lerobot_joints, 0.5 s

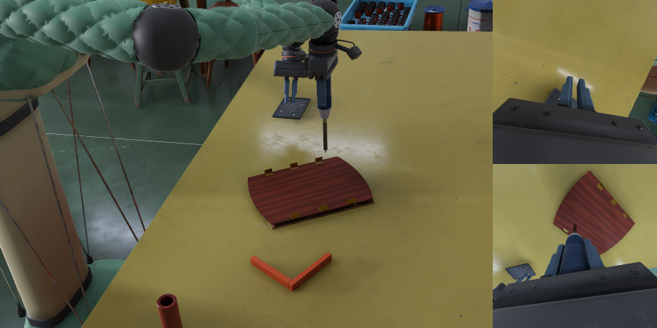R joints 85 13 -101 83 -94 78 -104, 814 122 1007, 1 -2 -100, -9 -100 2, 36. L joints 43 69 -71 101 97 -55 129, 651 416 849, 1 -48 -88, -95 -29 15, 10. Torso joints 838. Camera 1040 -1172 1655, -28 80 -54, 96 28 -9
{"right_j1.pos": 85.2, "right_j2.pos": 12.7, "right_j3.pos": -101.2, "right_j4.pos": 82.5, "right_j5.pos": -94.4, "right_j6.pos": 77.9, "right_j7.pos": -103.9, "right_grip.pos": 32, "left_j1.pos": 43.4, "left_j2.pos": 69.0, "left_j3.pos": -70.9, "left_j4.pos": 101.1, "left_j5.pos": 97.1, "left_j6.pos": -55.2, "left_j7.pos": 128.6, "left_grip.pos": 9, "t1.pos": 837.8}

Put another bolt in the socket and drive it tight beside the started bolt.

{"right_j1.pos": 83.3, "right_j2.pos": 17.2, "right_j3.pos": -101.3, "right_j4.pos": 76.5, "right_j5.pos": -95.1, "right_j6.pos": 76.0, "right_j7.pos": -92.4, "right_grip.pos": 0, "left_j1.pos": 47.7, "left_j2.pos": 70.0, "left_j3.pos": -78.2, "left_j4.pos": 105.9, "left_j5.pos": 69.2, "left_j6.pos": -65.1, "left_j7.pos": 157.4, "left_grip.pos": 9, "t1.pos": 841.8}
